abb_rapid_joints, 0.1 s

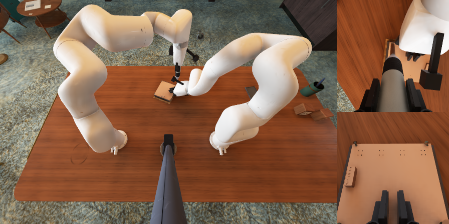R joints 12 12 22 144 130 28 -159, 412 -28 57, 31 71 -64, 92 -40 0, 10. L joints 48 17 -5 93 2 70 117, 464 -58 235, 0 0 -100, -96 26 0, 31. Camera -100 0 786, 42 0 -91, 0 -100 0
T_ROB_R: MoveAbsJ [11.9,12.0,22.5,143.6,129.6,28.1,-159.0], vmax, fine, tool0;
T_ROB_R: g_MoveTo 10.0;
T_ROB_L: MoveAbsJ [48.1,17.5,-5.0,93.4,1.6,69.5,117.4], vmax, fine, tool0;
T_ROB_L: g_MoveTo 31.1;

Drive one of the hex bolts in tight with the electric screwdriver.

T_ROB_R: MoveAbsJ [12.0,12.6,22.4,143.4,129.9,28.0,-159.3], vmax, fine, tool0;
T_ROB_L: MoveAbsJ [48.1,17.5,-4.9,93.6,1.6,69.3,117.5], vmax, fine, tool0;
T_ROB_L: g_MoveTo 0.0;
